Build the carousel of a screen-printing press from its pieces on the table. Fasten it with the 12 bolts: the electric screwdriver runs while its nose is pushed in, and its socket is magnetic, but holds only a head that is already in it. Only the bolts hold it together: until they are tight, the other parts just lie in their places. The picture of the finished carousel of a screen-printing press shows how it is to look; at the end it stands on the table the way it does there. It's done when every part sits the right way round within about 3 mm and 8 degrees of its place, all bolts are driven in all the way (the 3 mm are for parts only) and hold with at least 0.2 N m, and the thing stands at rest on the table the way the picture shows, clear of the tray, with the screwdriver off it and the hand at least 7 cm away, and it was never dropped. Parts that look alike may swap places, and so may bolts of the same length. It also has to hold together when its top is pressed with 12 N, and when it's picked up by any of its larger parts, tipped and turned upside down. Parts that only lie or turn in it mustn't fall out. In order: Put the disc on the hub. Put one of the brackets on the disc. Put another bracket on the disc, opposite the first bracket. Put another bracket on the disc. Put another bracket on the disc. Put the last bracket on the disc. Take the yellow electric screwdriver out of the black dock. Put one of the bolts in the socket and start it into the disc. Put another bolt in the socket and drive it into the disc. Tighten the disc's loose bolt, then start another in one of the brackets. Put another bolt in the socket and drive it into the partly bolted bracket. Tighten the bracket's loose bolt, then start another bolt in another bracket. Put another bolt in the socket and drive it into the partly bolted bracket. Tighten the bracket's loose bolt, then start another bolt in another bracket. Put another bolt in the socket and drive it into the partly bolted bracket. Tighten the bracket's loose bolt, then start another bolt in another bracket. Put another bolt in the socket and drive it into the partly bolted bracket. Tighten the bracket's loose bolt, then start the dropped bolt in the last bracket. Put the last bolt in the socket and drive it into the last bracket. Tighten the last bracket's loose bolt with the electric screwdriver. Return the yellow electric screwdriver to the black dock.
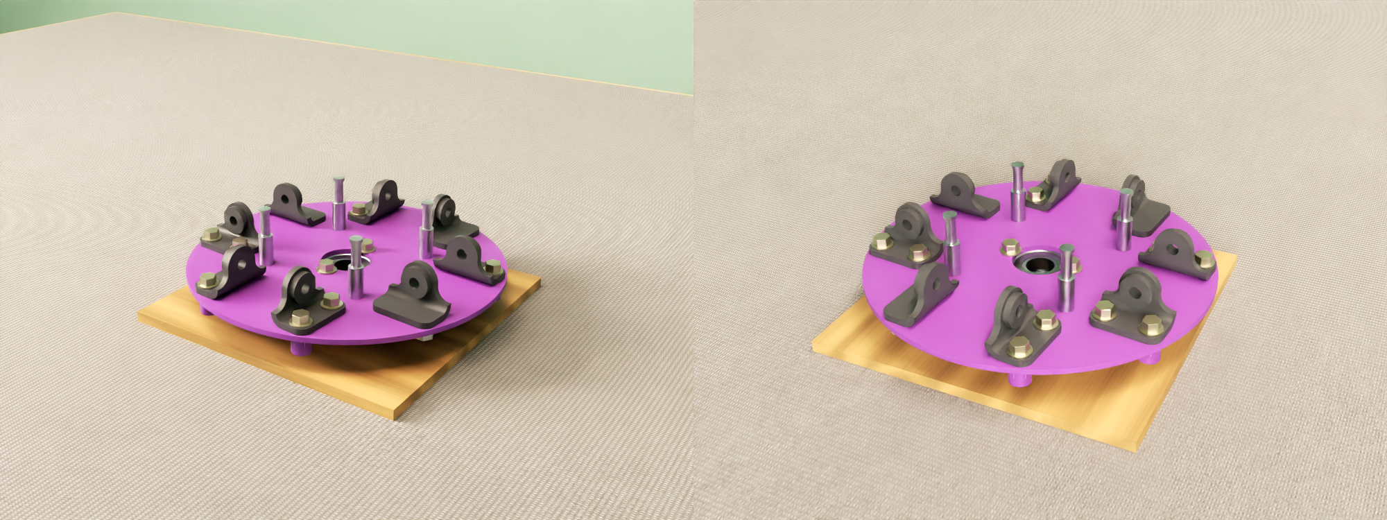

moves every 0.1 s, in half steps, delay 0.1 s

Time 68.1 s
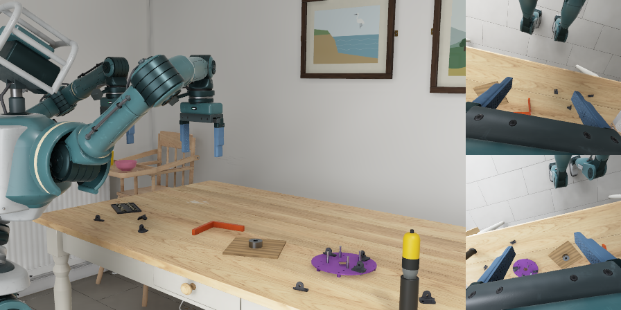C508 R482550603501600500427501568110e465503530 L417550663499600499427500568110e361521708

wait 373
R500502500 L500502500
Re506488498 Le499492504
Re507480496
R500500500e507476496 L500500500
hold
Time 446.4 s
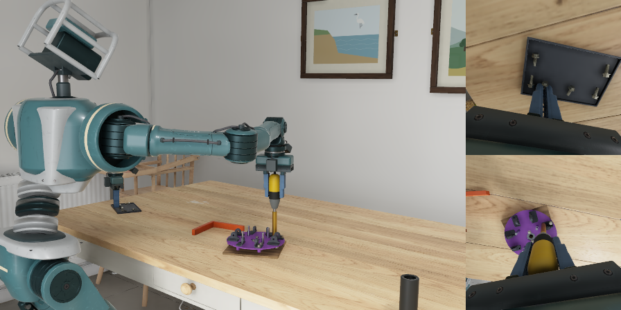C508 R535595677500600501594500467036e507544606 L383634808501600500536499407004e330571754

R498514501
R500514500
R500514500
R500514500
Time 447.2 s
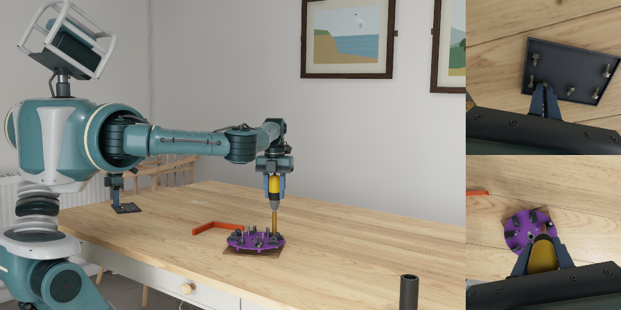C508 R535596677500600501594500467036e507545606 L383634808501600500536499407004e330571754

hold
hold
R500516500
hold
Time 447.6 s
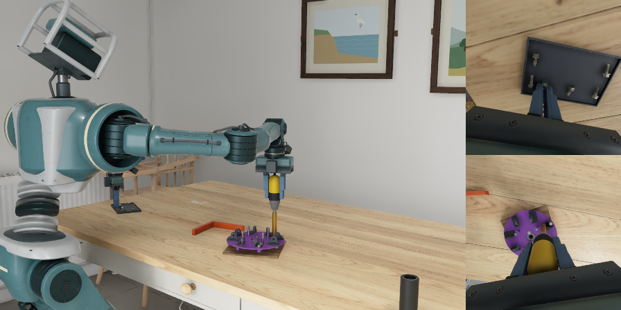C508 R535596677500600501594500467036e507545606 L383634808501600500536499407004e330571754

R498516501
hold
R498518501
hold
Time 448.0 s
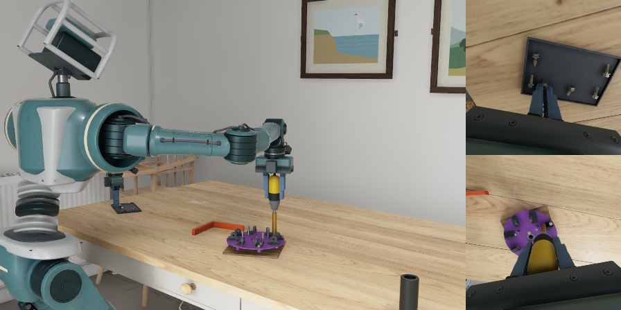C508 R535596677501600501594500467036e507545606 L383634808501600500536499407004e330571754

hold
hold
R499516498
hold
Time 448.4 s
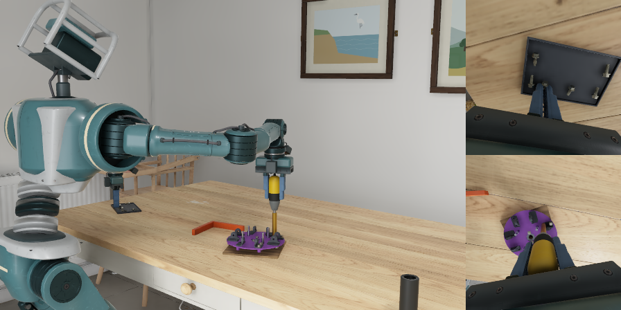C508 R535596677500600501595500467036e507545606 L383634808501600500536499407004e330571754

hold
hold
hold
Re497532503
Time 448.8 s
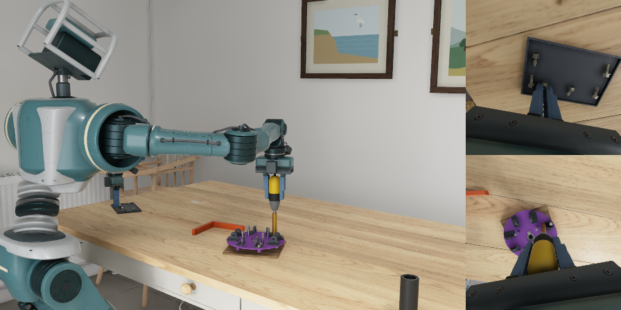C508 R535596677500600501594500467036e507545606 L383634808501600500536499407004e330571754

R498512501
R498500501
R500486500 L500502500
R502476499
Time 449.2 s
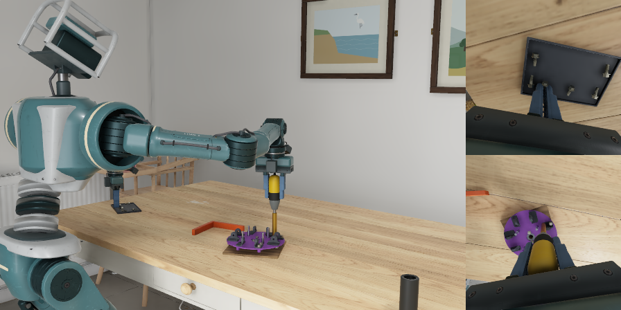C508 R535595677500600501595500467036e507548607 L383634808501600500536499407004e330570754

R506470498
R515476496
R525492493
R526500490
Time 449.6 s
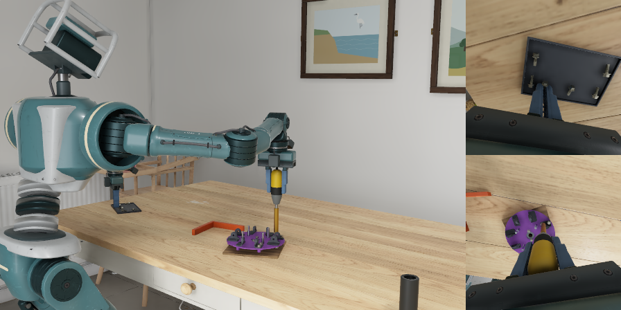C508 R538591676499600501594501467036e507546607 L383634808501600500536499407004e330570754

R521502492
hold
R504498499
R500498500
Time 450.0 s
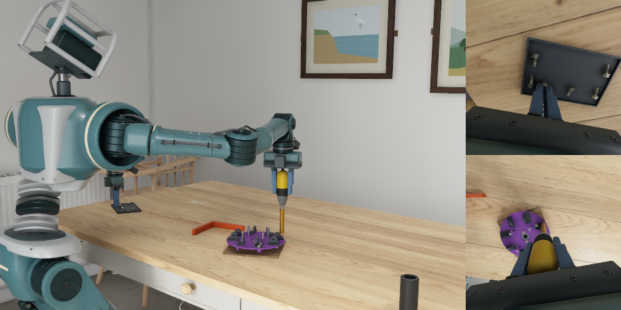C508 R541592675500600501594501467036e507546608 L383634808501600500536499407004e330570753

hold
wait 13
R498500501
R496502501
R498502499
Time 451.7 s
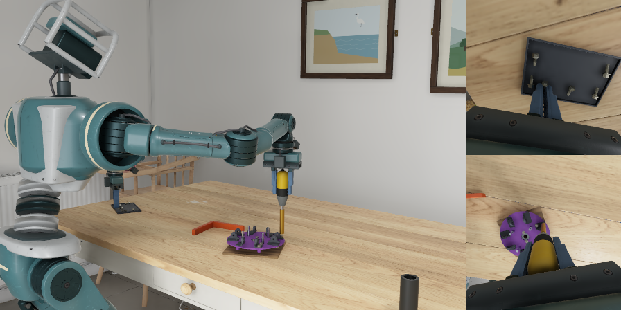C508 R541592675500600501594501467036e507546608 L383634808501600500536499407004e330570753

hold
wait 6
R500500500
R500504500
R498510501498500501500
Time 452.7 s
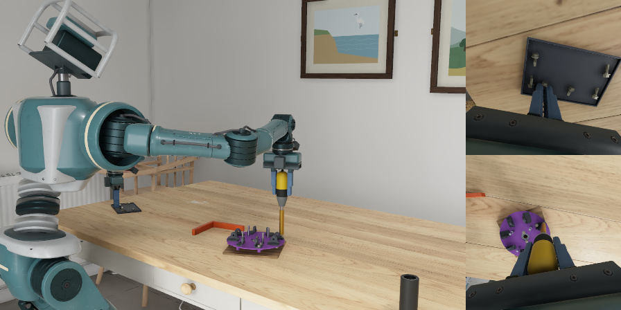C508 R541593675500600501594501467036e507547607 L383634808501600500536499407004e330570753

R498512501
R500514500
R499516498
hold
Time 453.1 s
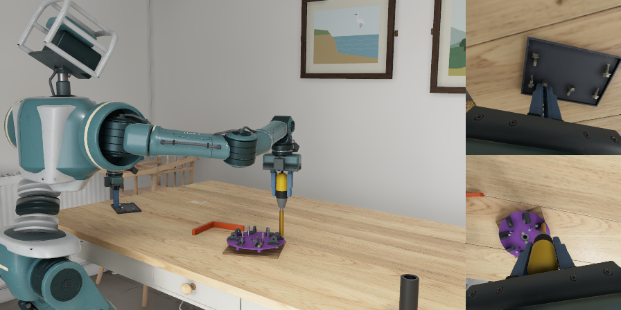C508 R541594675499600501594501467036e507547608 L383634808501600500536499407004e330570753

R501512498
R503514495
R499516496
hold
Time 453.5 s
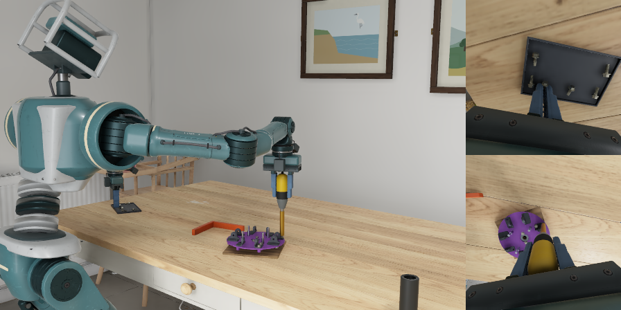C508 R541594675500600501594500467036e507547607 L383634808501600500536499407004e330570753

R498512499
R498512499
hold
R498514501
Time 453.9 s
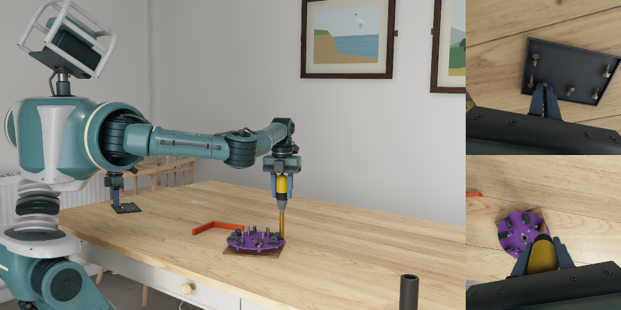C508 R541595675500600501594500467036e507548607 L383634808501600500536499407004e330570753

R500514500
R499514498
R499514498
R498516499
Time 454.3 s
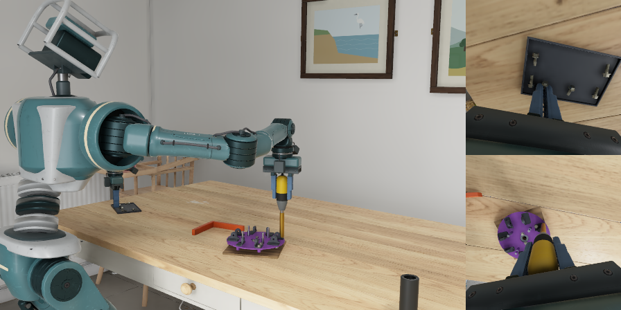C508 R541596675500600501594500467036e507548607 L383634808501600500536499407004e330570753

hold
hold
R500516500
hold
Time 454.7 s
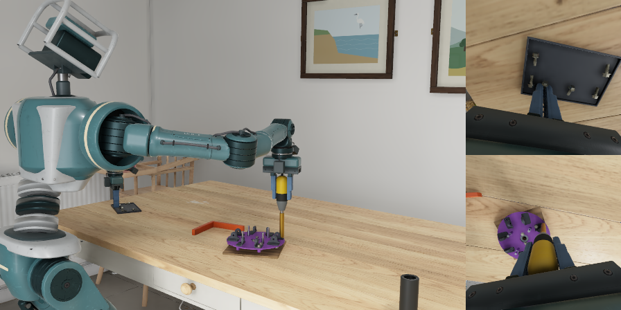C508 R541596675500600501594500467036e507548608 L383634808501600500536499407004e330570753

R499516498
hold
R498516499
hold
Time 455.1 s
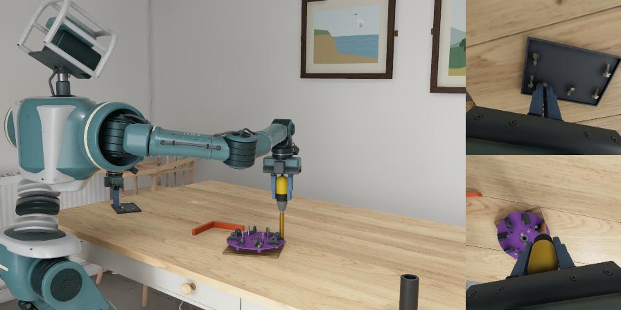C508 R541596675500600501594500467036e507548607 L383634808501600500536499407004e330570754

R499516498
R499516498
hold
hold
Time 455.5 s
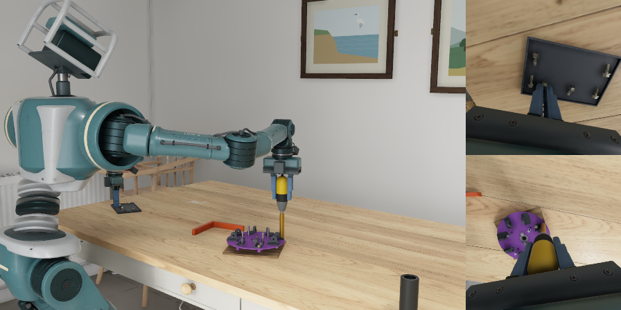C508 R541596675500600501595500468036e507548607 L383634808501600500536499407004e330570753

hold
hold
Re498524501
hold
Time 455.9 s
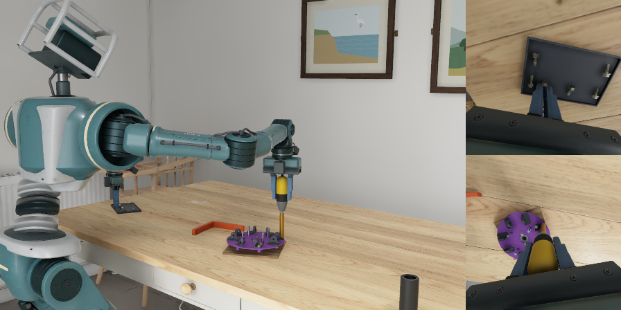C508 R541596675500600501594500467036e507549608 L383634808501600500536499407004e330571754

hold
hold
hold
hold
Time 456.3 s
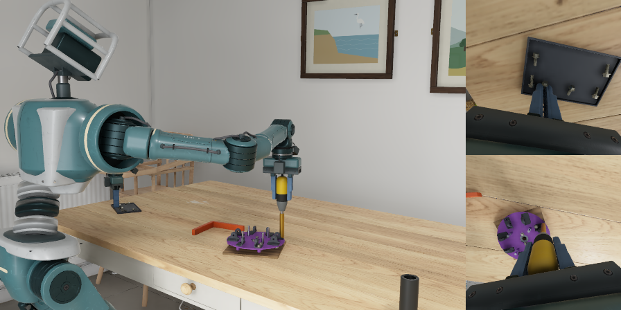C508 R541596675500600501594500467036e507550608 L383634808501600500536499407004e330571754

hold
hold
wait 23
R498508499 L502488499
R498498499 L503472497
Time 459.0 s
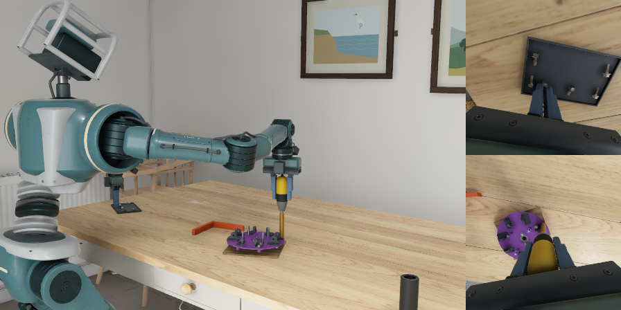C508 R541596675500600501594500467036e507550608 L383633807501600500535499407004e330571754

R498486499 L512462490497506497500
R496476499 L523464479492512494500
R492450502 L545474454482522488500
R488428508 L565490429474534481500
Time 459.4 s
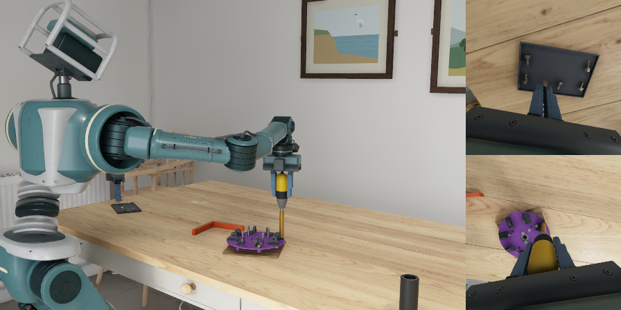C508 R540591675500600501594501467036e507548608 L388626802506600493527492404004e330570754

R465440523 L574502416470540475500
R436464537 L577502411469542471500e524516495
R414482548 L575498412470542469500
R409488551e499490525 L575494414472540468500
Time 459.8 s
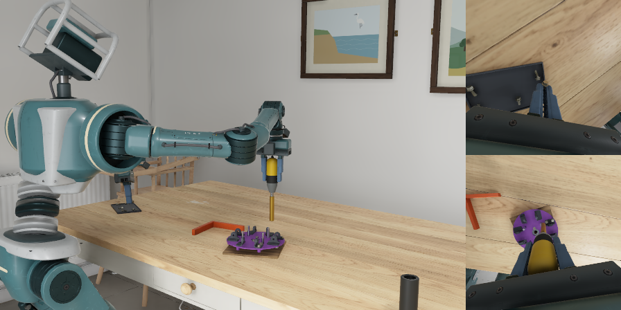C508 R526582684499600501594501467036e507545612 L407626782521591465489467406004e335574753

R411492553 L576494416474538466500e534528488
R417490551 L574492418475536463500
R414488549e495484541 L572492419478534459500
R410494549e492484544 L571498415477534457500e536536481
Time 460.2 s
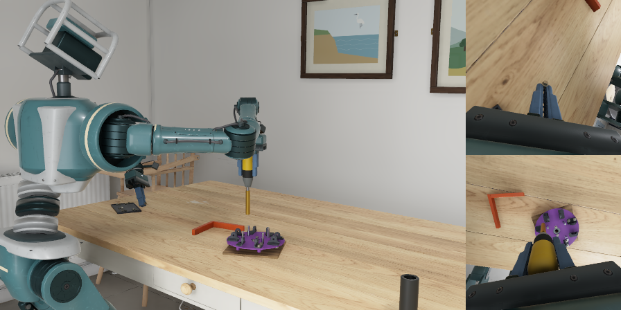C508 R510580693499600500594501467036e506542620 L421625766530578446459459419004e343581751

R410492549 L570494418479532456500
R406492550 L571492415480530454500
R410496549e483490557 L569492416480526454500
R414492548e481474556 L572490419480524452500
